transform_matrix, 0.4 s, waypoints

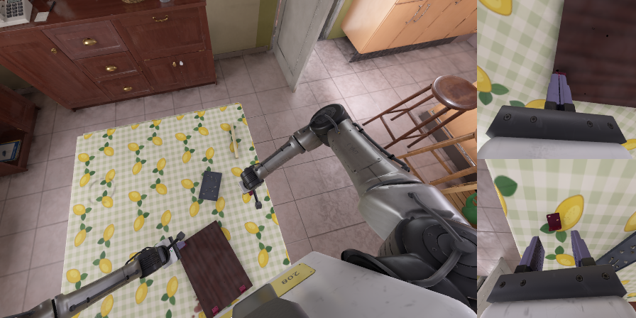R 335 -155 51, 1 0 -100, 1 100 0, 48. L 258 240 36, 3 -37 -93, -100 -8 0, 0. Base. Camera 209 -26 874, 32 -17 -93, -48 -88 0
right matrix: -1.000 0.009 0.007 0.335 0.009 1.000 0.001 -0.155 -0.007 0.001 -1.000 0.051; gripper: 0.048
left matrix: 0.070 -0.997 0.032 0.258 -0.927 -0.077 -0.368 0.240 0.370 -0.003 -0.929 0.036; gripper: 0.000
base: 0.000 0.000 0.000

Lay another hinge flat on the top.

right matrix: -1.000 0.009 0.007 0.335 0.009 1.000 0.001 -0.156 -0.007 0.001 -1.000 0.051
left matrix: 0.071 -0.997 0.032 0.259 -0.905 -0.078 -0.418 0.240 0.419 0.001 -0.908 0.034
